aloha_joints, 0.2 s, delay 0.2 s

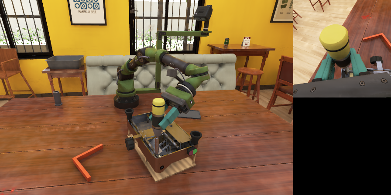R joints -21 54 12 44 -98 102 -115, 613 94 238, 42 -72 -56, -87 -50 -1, 38. Camera 1075 -5 535, -90 12 -42, 13 99 1
[-0.368, 0.950, 0.209, 0.769, -1.716, 1.787, -2.015, 0.40]

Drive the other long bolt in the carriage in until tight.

[-0.371, 0.963, 0.206, 0.757, -1.714, 1.791, -2.018, 0.00]
